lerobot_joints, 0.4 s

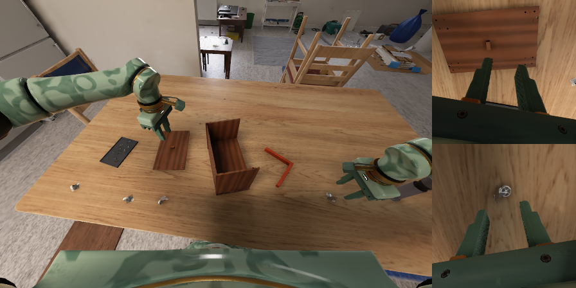R joints 100 94 -118 123 -128 80 -84, 317 -438 82, 1 1 -100, 100 4 1, 40. L joints 94 40 -93 99 -126 103 -80, 500 189 159, -1 0 -100, -95 30 1, 30. Torso joints 300. Base. Head 0 54. Camera 154 0 566, 59 0 -81, 0 -100 0
{"right_j1.pos": 100.0, "right_j2.pos": 94.4, "right_j3.pos": -117.9, "right_j4.pos": 122.9, "right_j5.pos": -128.1, "right_j6.pos": 80.1, "right_j7.pos": -83.9, "right_grip.pos": 36, "left_j1.pos": 94.0, "left_j2.pos": 40.2, "left_j3.pos": -92.7, "left_j4.pos": 99.4, "left_j5.pos": -126.3, "left_j6.pos": 103.0, "left_j7.pos": -79.9, "left_grip.pos": 27, "t1.pos": 299.6, "forward.pos": 0.0, "left.pos": 0.0, "turn_left.pos": 0.0, "pan.pos": 0.0, "tilt.pos": 53.9}

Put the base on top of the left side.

{"right_j1.pos": 100.0, "right_j2.pos": 94.4, "right_j3.pos": -117.9, "right_j4.pos": 122.9, "right_j5.pos": -128.1, "right_j6.pos": 80.0, "right_j7.pos": -83.9, "right_grip.pos": 36, "left_j1.pos": 85.5, "left_j2.pos": 36.0, "left_j3.pos": -91.5, "left_j4.pos": 87.7, "left_j5.pos": -129.6, "left_j6.pos": 96.6, "left_j7.pos": -66.6, "left_grip.pos": 27, "t1.pos": 299.6, "forward.pos": 0.1, "left.pos": 0.1, "turn_left.pos": 0.0, "pan.pos": 0.0, "tilt.pos": 53.8}
